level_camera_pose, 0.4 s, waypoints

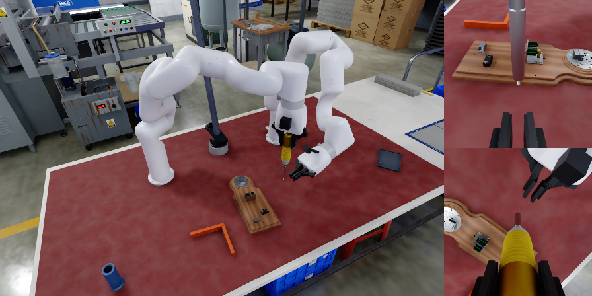R 209 572 789, 0 100 1, 84 0 -55, 34. L 267 768 817, -83 39 -38, -42 1 91, 10. Camera 858, -3 60 80, 100 6 0
R552643447500600501584500445034 L567692454417539462458501591010

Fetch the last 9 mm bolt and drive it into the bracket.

R552643447500600501584500445021 L573692457416539462459500591010
